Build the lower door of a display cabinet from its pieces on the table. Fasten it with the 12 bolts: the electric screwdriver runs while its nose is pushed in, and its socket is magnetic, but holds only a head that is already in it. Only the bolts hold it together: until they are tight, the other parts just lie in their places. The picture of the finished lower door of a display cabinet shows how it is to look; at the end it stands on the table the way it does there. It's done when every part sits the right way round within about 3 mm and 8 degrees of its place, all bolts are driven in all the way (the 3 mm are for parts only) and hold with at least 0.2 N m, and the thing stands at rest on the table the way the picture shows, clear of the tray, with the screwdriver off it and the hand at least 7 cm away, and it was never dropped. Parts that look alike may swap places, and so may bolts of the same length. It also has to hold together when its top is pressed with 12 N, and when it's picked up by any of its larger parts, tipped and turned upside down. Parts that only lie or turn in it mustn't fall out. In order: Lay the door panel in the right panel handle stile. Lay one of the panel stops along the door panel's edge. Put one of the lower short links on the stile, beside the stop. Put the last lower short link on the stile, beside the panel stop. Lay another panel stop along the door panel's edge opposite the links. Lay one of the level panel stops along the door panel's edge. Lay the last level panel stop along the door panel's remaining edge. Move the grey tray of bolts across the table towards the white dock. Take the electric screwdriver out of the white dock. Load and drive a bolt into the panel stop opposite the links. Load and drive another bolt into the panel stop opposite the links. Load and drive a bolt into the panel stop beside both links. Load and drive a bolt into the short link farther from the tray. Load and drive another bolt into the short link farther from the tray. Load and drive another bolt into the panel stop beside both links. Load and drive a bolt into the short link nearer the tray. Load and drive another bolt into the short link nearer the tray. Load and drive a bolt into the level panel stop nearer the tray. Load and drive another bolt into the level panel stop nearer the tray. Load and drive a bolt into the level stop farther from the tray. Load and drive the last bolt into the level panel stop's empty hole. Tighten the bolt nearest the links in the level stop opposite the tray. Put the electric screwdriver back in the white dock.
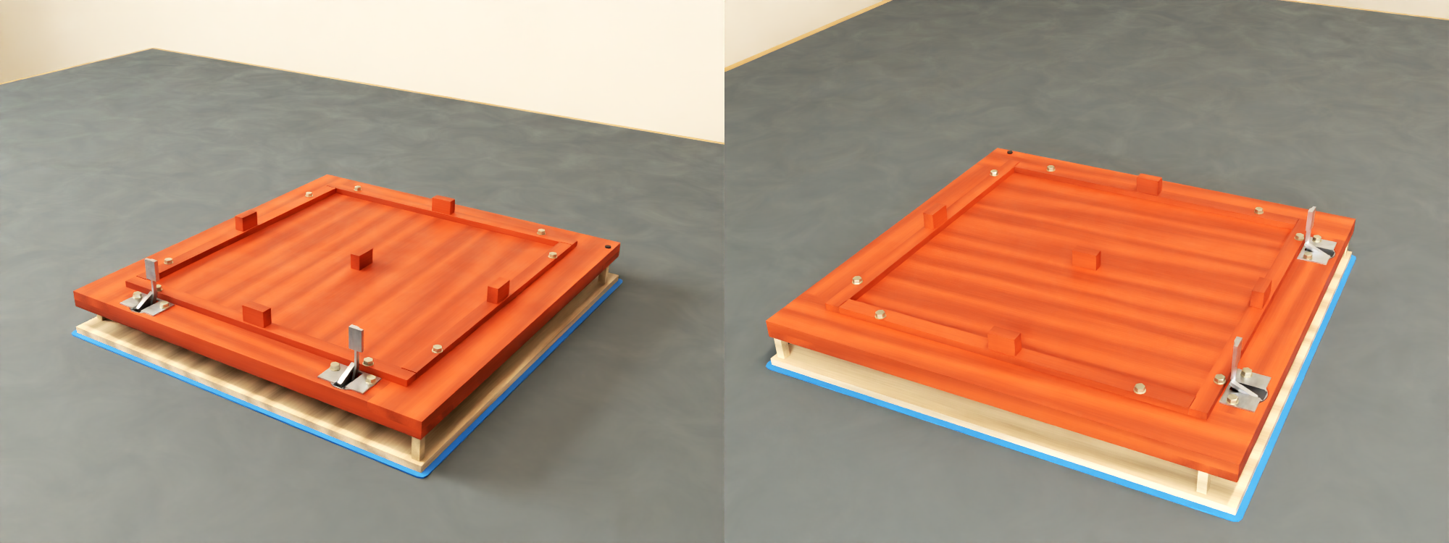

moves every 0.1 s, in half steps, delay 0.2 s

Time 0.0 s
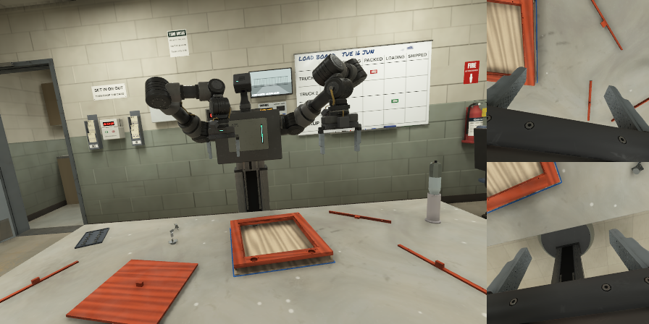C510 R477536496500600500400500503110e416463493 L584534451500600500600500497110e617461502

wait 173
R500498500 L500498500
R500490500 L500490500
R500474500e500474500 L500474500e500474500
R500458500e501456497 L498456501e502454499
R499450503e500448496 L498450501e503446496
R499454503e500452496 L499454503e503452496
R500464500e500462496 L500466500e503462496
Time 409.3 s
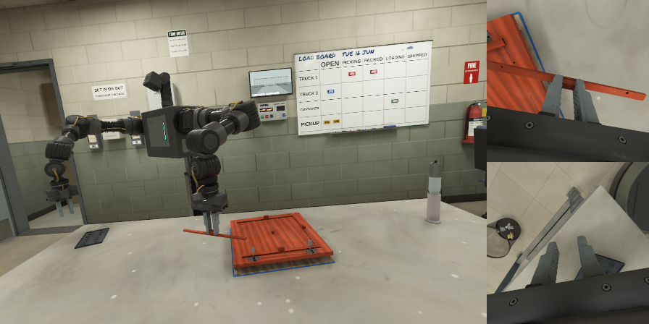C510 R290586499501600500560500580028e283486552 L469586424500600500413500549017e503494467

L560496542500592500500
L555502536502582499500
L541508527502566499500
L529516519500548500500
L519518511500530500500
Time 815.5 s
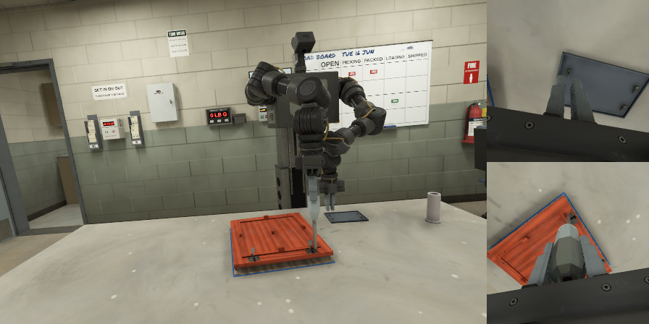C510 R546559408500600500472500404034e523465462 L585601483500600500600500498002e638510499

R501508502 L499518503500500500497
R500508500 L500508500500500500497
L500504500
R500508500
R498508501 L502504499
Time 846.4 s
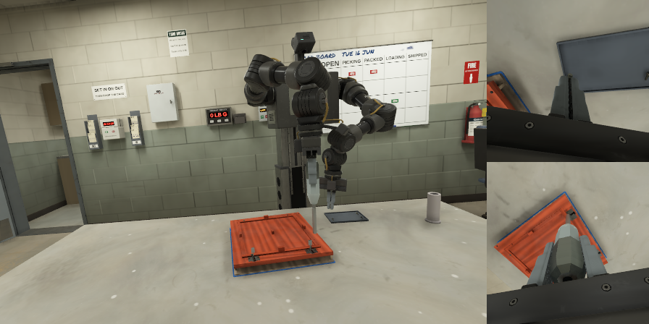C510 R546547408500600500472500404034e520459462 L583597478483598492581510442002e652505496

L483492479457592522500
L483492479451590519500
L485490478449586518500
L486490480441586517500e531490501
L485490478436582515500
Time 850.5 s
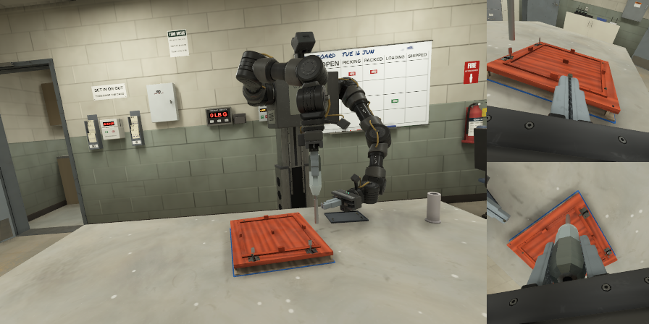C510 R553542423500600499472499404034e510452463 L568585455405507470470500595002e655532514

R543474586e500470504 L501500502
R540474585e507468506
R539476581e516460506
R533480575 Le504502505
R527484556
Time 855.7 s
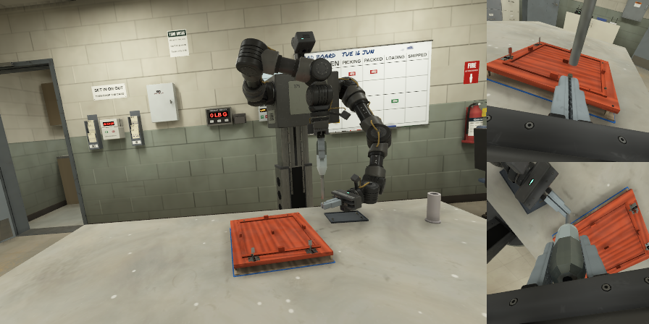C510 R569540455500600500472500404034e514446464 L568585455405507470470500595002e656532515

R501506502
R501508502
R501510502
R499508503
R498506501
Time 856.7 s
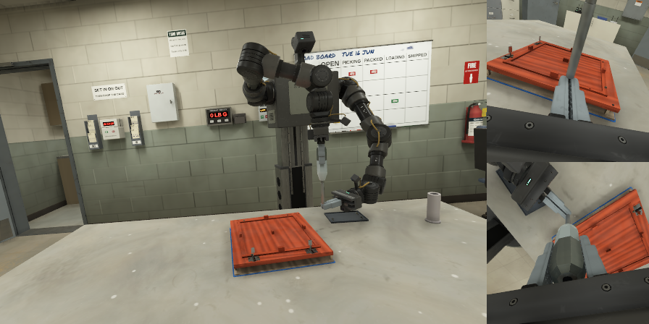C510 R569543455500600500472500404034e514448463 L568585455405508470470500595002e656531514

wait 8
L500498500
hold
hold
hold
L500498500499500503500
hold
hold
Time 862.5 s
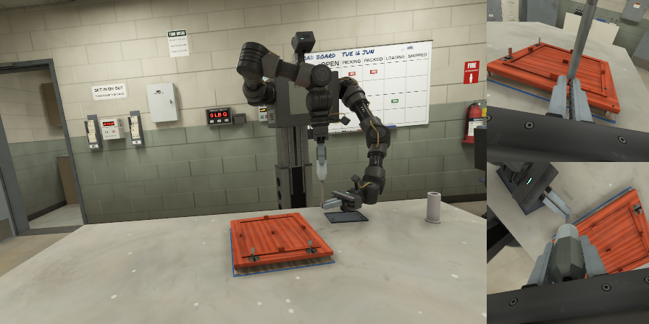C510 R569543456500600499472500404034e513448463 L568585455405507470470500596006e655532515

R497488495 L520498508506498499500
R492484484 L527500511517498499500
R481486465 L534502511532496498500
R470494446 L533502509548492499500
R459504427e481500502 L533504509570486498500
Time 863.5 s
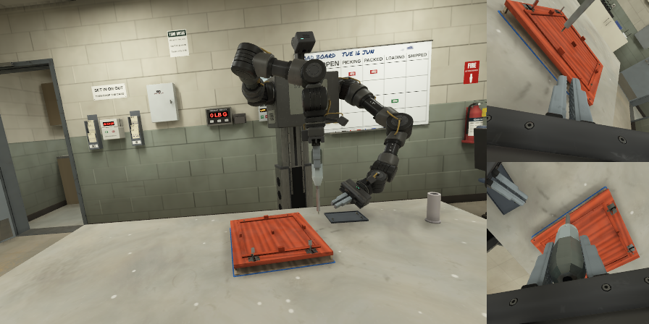C510 R557543435500600500472500404034e509448464 L580586458410529469457442569006e677520510

R478530457 L528506509589454496500
R488532475 L528506509586450495500
R494530492 L529506510585444493500e511474490
R497526499 L527504511582440492500
R498518501 L529504510577436490500
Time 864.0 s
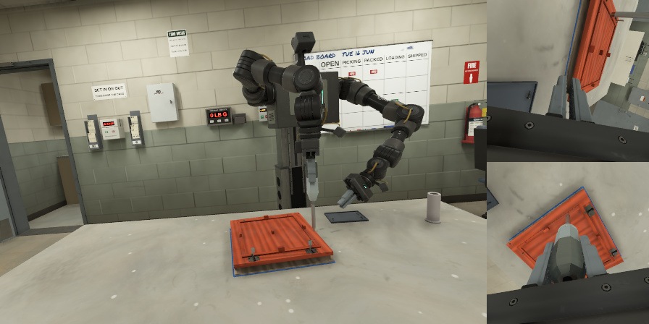C510 R549551421500600500472500404034e511456463 L588588461424559474445419479006e685510507

R500510500 L529506510573434490500
L532506511569428487500
L530506512566424486500e482490486
L529506510561420484500
L529506510557416484500
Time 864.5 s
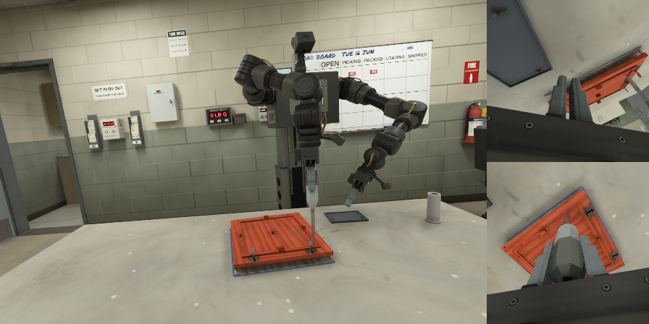C510 R549555420500600500472500404034e512458462 L596590464444580480476461411006e684507505

L529504510551414482500
L529504510546412480500e461496483
L529504510541410478500
L529504510535408477500
L532504511531408476500
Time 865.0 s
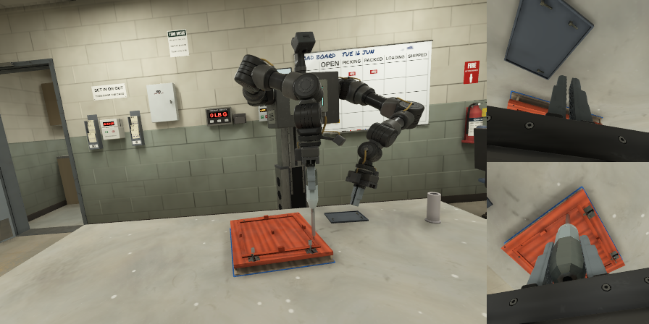C510 R549555421500600500472500404034e512458462 L603591466467593487540502408006e678507502

L528506513525412477500e450490484
L523514511518424478500e451474477
L517520508513440481500e453480480
L514526507509456487500
L509524505505472491500
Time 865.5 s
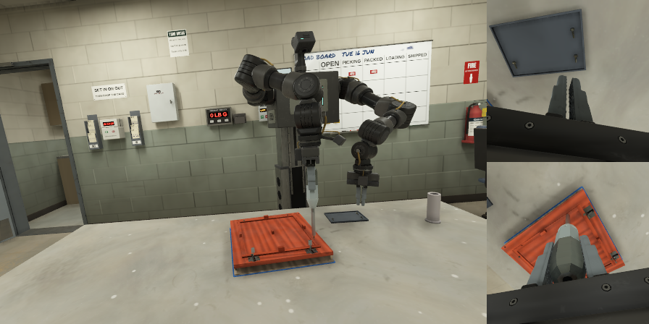C510 R549555421500600500472500404034e512458462 L611593469494600497595504469006e664505497

L505522502
L503516501
L501508502500500500500
L498502501
hold
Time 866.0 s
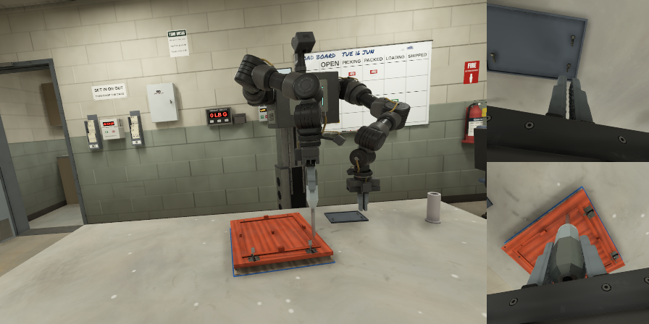C510 R549555421500600500472500404034e512458462 L613599469500600500599500486006e661507498

hold
hold
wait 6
R501496502
hold
hold
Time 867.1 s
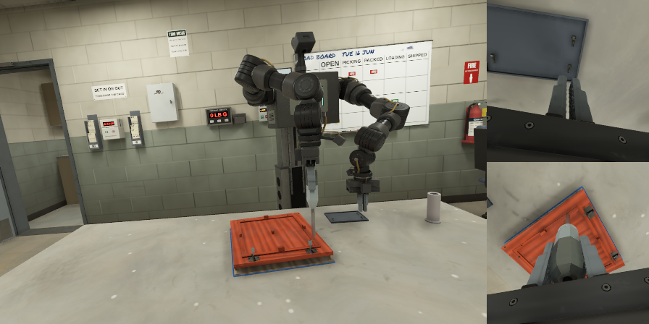C510 R549555421500600500472500404034e512458462 L613599469500600500599500486006e661507498

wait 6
R501498502
R503500501
R503502501
R501502502
hold
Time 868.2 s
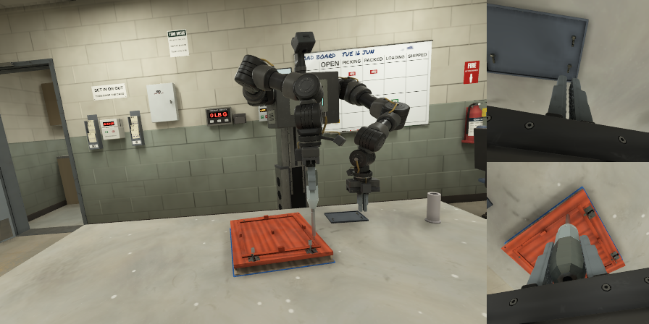C510 R549555421500600500472500404034e512459462 L613599469500600500599500486006e661507498

R500500500
R500502500
R501502502
R501502502
hold
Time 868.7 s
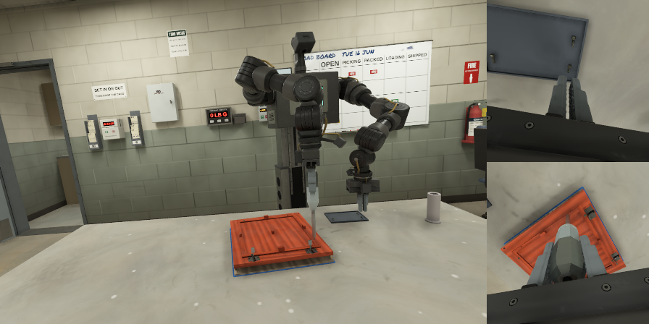C510 R549557421500600500472500404034e512459462 L613599469500600500599500486006e661507498

R500500500
R500500500
R501502502
R501502502
R498502501
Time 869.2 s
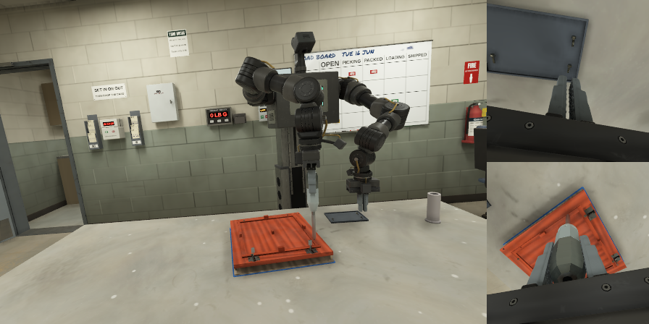C510 R549558421500600500472500404034e512460462 L613599469500600500599500486006e661507498

R498504501e504498500
R500506500
R500498500 Le502502499
hold
hold
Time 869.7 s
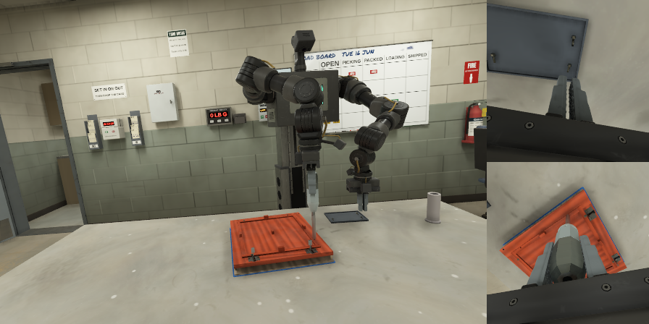C510 R549558421500600500472500404034e513460462 L613599469500600500599500486006e660507498

R500498500
hold
hold
hold
hold
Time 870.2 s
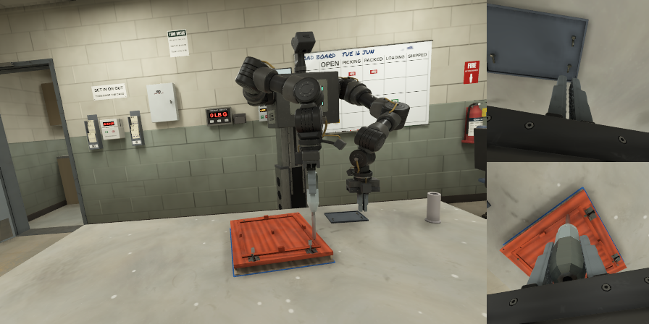C510 R549558421501600500472500404034e512460462 L613599469500600500599500486006e661507498

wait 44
L501502502500500500503
R501502502 L503510507500500500503
R501504502 L506520513500500500497
R501506502 L507528514500500500497
R500508500 L504532514
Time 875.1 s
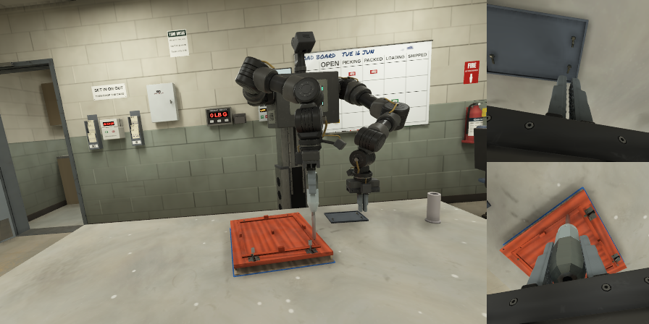C510 R549558421500600500472500404034e512460462 L613600470500600500599500486008e661508498

L502526508
R499508498 L502516504
hold
hold
hold
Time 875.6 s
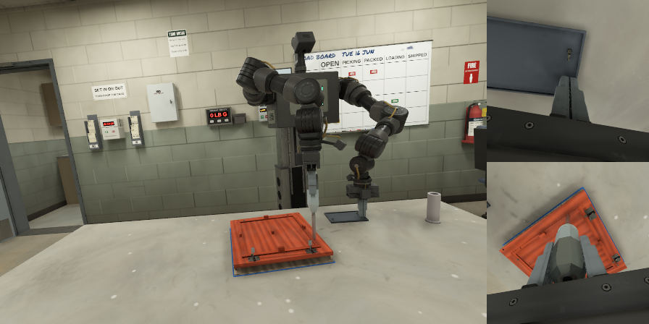C510 R549558421500600500472500404034e513461462 L614606472500600500599500486000e661512500

R500508500 L498502501
L492502502
L486502504
L483504506
L483504506
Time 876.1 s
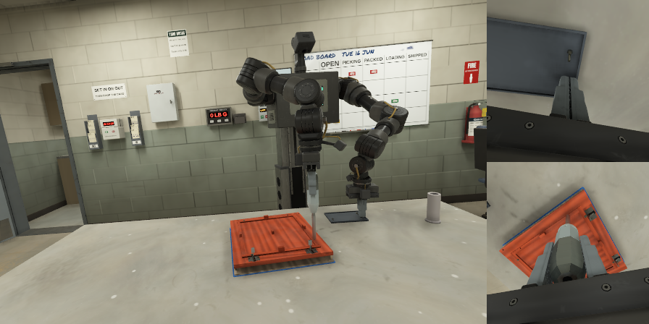C510 R549559421500600500472500404034e513461462 L614606473500600500599500486000e661512500

L486504504
R500508500 L492502502
L496500502
L499494498500496500507
L505480491500488500500
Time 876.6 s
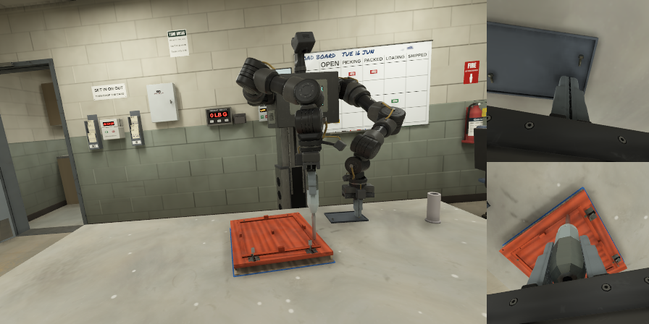C510 R549559421500600500472500404034e513461462 L610606474500600500599500486000e659512500

L508466485500478500508
L509464482500470500500
R500508500 L508472483500472500500
L504486489500484500500
L502496495500494500500
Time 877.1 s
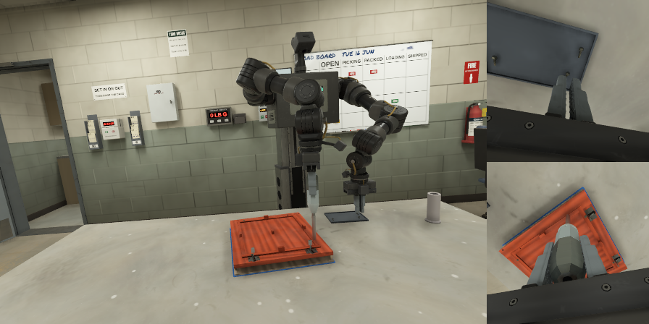C510 R549559421500600500472500404034e513461462 L612600471500600500600500503007e661510499

hold
hold
hold
hold
hold
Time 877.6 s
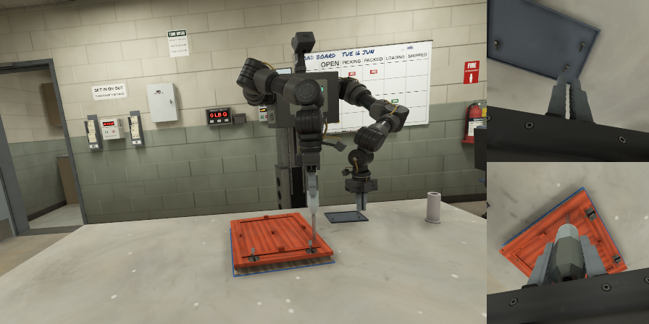C510 R549559421500600500472500404034e513461462 L612599470500600500600500508007e661510499

hold
hold
hold
hold
hold
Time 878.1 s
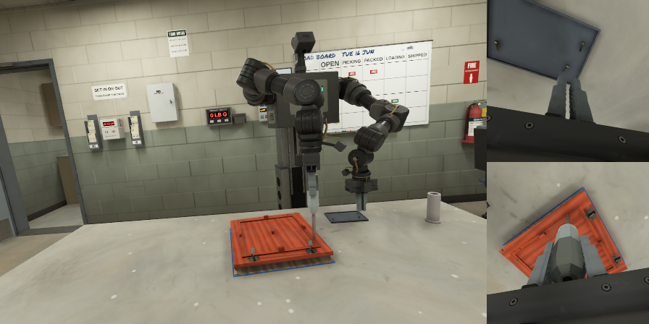C510 R549559421500600500472500404034e513461462 L612599470500600500600500508007e661510499

hold
hold
L500500500
hold
hold
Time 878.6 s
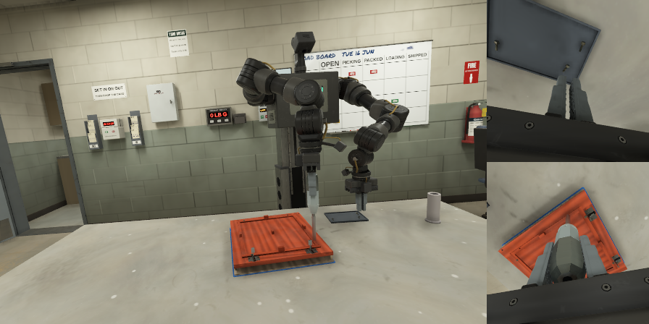C510 R549559421500600500473500404034e513461462 L612599470500600500600500508007e661510499

hold
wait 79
R500500500 L498506501500508500500
R500496500 L496514500500520500500
R501488502 L494524501500534500500
R499478503 L494532501500546500500
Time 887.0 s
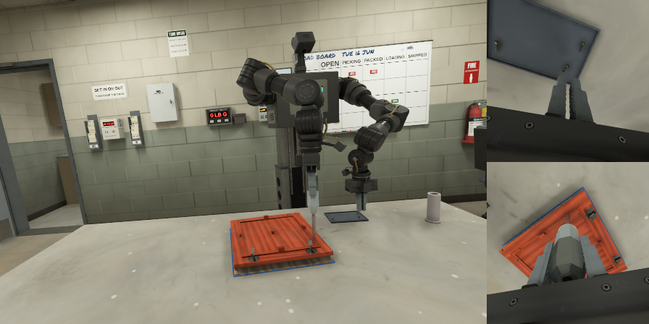C510 R549559421500600500472500404034e513461462 L612599470500600500600500504007e660510499

R498460501 L494532501500544500500
R500450500 L496528500500534500500
R501450502 L496518502500520500500
R501458502 L498512501
R500466500 L500506500
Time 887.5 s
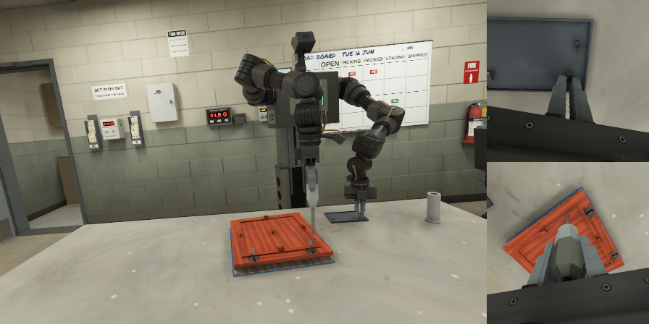C510 R549553420500600500472500404034e511457462 L610606470500600500596500473007e657511499

R502476499 L500502500500500500497
R503486501 L500502500
R501494502
hold
hold
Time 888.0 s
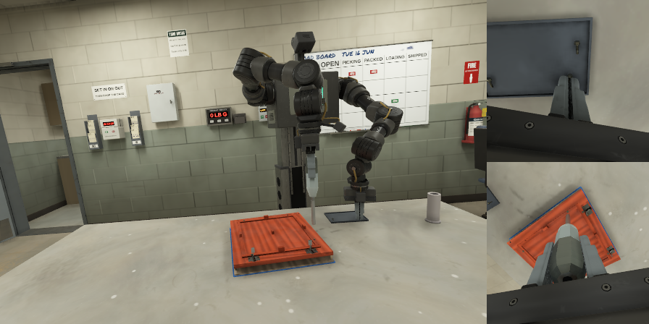C510 R549545421500600500472500404034e511452463 L610608470500600500595500469002e656512499

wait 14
L500500500
L500492500e504490494
L500482500498502501500
L498470501499506503500
L496464500498516505500
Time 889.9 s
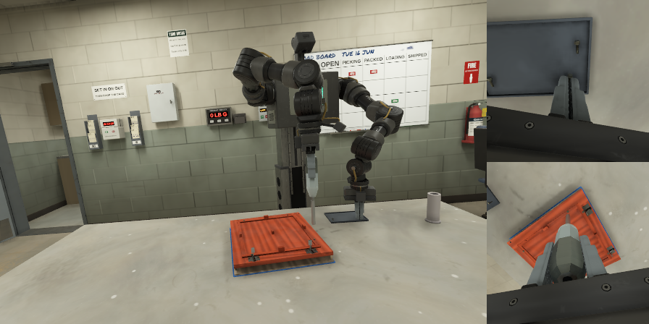C510 R549546421500600500472500404034e511452463 L610607470500600500595500469002e656511499

L488464497494532510500
L480468492490550516500
L473476489485568520500
L465482488478584524497e545480501
L464486488471592527500
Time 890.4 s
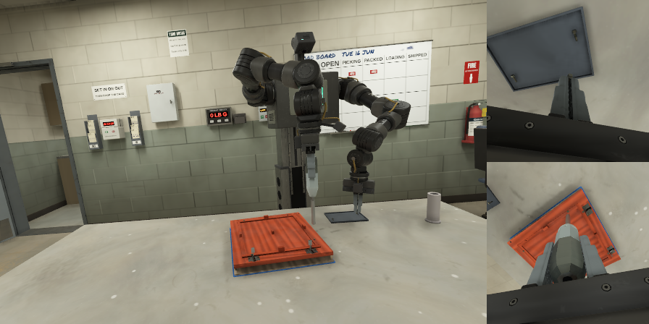C510 R549545421500600500472500404034e510452463 L607599469491599495582505443002e662506497

L464488488464596526500
L464492488458594524505e536492505
L462492485453592522500
L462490485448590520500
L462490489441586519500
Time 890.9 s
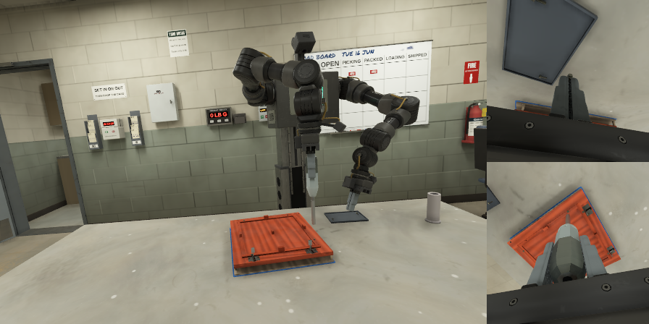C510 R549545421500600500472500404034e511452463 L596595465459590485505486401002e674502498

L462488489435582517500
L464488488430578516500e509506505
L465488488425574514500
L465486488422570513500
L464486488417566511500e496532515
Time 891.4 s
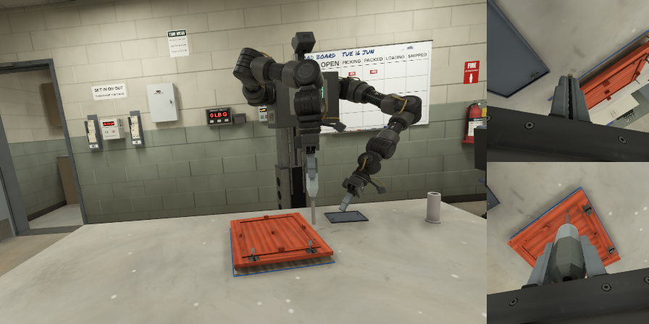C510 R549546421500600500472500404034e511452463 L588593462436574478452439437002e677503500

L464486488412562511500
L465488488409554510500e488552526
L466488489407548509500
L466488489403542506500e474558530
L468488489401536505500
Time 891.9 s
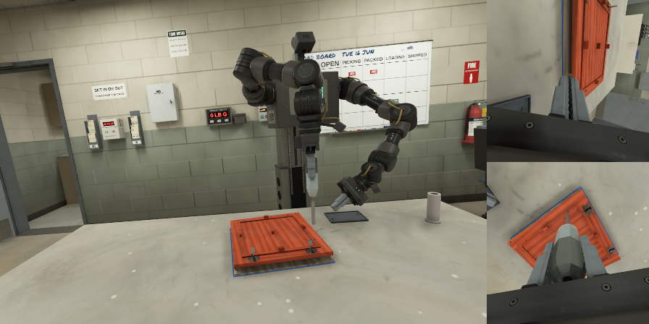C510 R549545421500600500472500404034e510452463 L578589458417548472446420525002e675511503

L468488489399530506500
L472486491403524506500
L475486494416518504500
L480488494433512503500
L485492496454506502500
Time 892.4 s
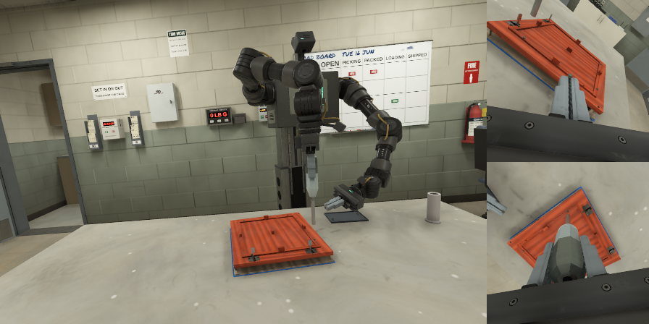C510 R549546421500600500472500404034e511452463 L570586455406517469465472590002e664525510

L491496500472502502500e475524518
L496498500
hold
L500498500500500500500
hold
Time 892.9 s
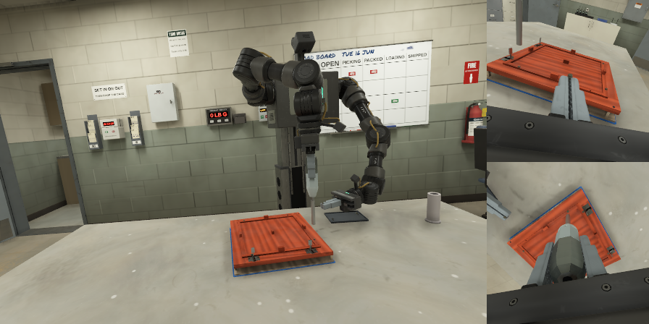C510 R549546421500600500472500404034e511452463 L568585455405507470470500595002e655532515

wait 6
R503496505
R509492514
R518486529
R527480547
R534476563 L501500502
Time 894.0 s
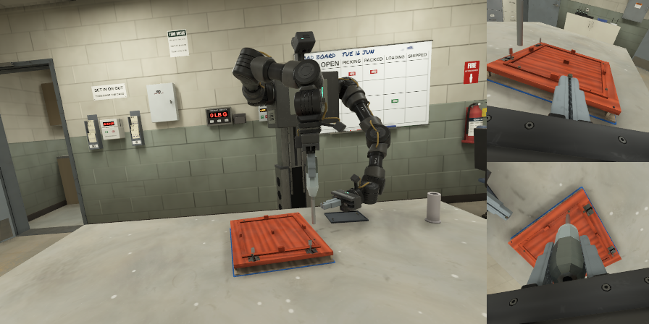C510 R550545422500600500472500404034e510451463 L568585455405507470470500595002e655532515

R539470572
R542466580e500474504
R545466581
R544470579
R541474573
